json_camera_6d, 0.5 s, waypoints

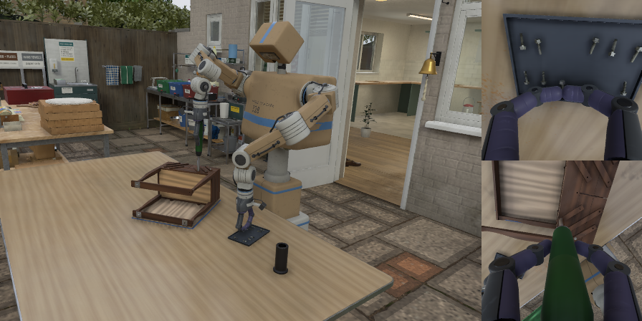R -178 -81 1552, -7 95 31, 17 -29 94, 22, tips 0 -18 145, 0 21 146. L 19 268 1407, 1 93 37, -50 32 -81, 0, tips 0 8 129, 0 -6 129. Base. Camera 654, 4 -96 -28
{"right": {"position": [-0.178, -0.081, 1.552], "rotation": [-0.984, -0.113, 0.138, 0.166, -0.292, 0.942], "gripper": 0.022, "thumb": [0.000, -0.018, 0.145], "index": [0.000, 0.021, 0.146]}, "left": {"position": [0.019, 0.268, 1.407], "rotation": [0.868, 0.170, -0.466, -0.496, 0.323, -0.806], "gripper": 0.000, "thumb": [0.000, 0.008, 0.129], "index": [0.000, -0.006, 0.129]}, "base": [0.000, 0.000, 0.000]}

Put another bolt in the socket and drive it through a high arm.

{"right": {"position": [-0.178, -0.071, 1.556], "rotation": [-0.984, -0.111, 0.138, 0.165, -0.297, 0.941], "gripper": 0.008, "thumb": [0.000, 0.008, 0.132], "index": [0.000, -0.020, 0.124]}, "left": {"position": [0.019, 0.258, 1.405], "rotation": [0.868, 0.169, -0.466, -0.496, 0.324, -0.806], "gripper": 0.000, "thumb": [0.000, -0.002, 0.123], "index": [0.000, 0.010, 0.118]}, "base": [0.000, 0.000, 0.000]}
